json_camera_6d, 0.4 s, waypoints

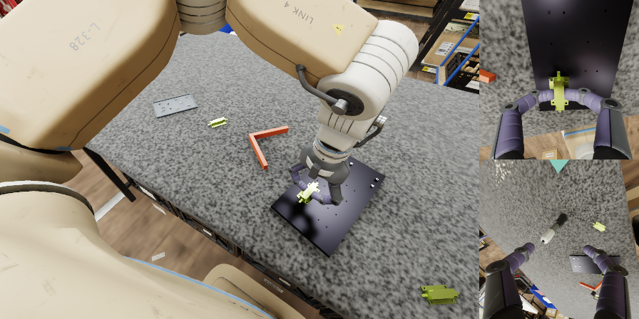R 502 73 129, 18 36 91, -86 51 -3, 80, tips 0 -49 146, 0 48 146. L 158 78 461, 2 63 78, 69 55 -46, 10, tips 0 14 129, 0 -13 130. Base. Head 33 51. Camera 459, 0 -63 -78
{"right": {"position": [0.502, 0.073, 0.129], "rotation": [0.480, 0.780, -0.402, -0.858, 0.512, -0.031], "gripper": 0.080, "thumb": [0.000, -0.049, 0.146], "index": [0.000, 0.048, 0.146]}, "left": {"position": [0.158, 0.078, 0.461], "rotation": [0.719, -0.549, 0.426, 0.694, 0.553, -0.460], "gripper": 0.010, "thumb": [0.000, 0.014, 0.129], "index": [0.000, -0.013, 0.130]}, "base": [0.000, 0.000, 0.000], "head": [0.569, 0.891]}

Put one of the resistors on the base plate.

{"right": {"position": [0.502, 0.073, 0.129], "rotation": [0.480, 0.780, -0.402, -0.858, 0.512, -0.031], "gripper": 0.081, "thumb": [0.000, -0.049, 0.146], "index": [0.000, 0.049, 0.146]}, "left": {"position": [0.158, 0.088, 0.475], "rotation": [0.726, -0.543, 0.421, 0.687, 0.560, -0.463], "gripper": 0.000, "thumb": [0.000, 0.010, 0.128], "index": [0.000, -0.008, 0.128]}, "base": [0.000, -0.001, 0.000], "head": [0.567, 0.891]}
